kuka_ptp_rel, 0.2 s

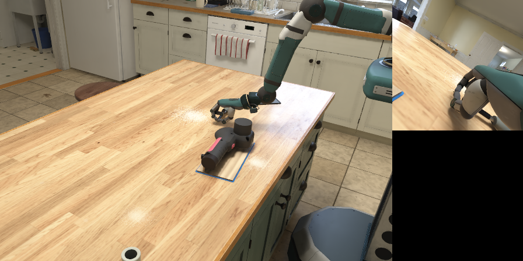R joints -21 73 94 -49 13, 654 249 13, 35 28 -89, 90 15 40, 0, tips 18 39 106, 20 52 108, 6 45 62. Torso joints 698. Base. Camera 78 1395 653, 45 -76 -47, -85 -53 4

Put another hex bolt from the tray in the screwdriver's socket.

PTP_REL {A1 0.27, A2 0.07, A3 0.09, A4 -0.16, A5 0.11}
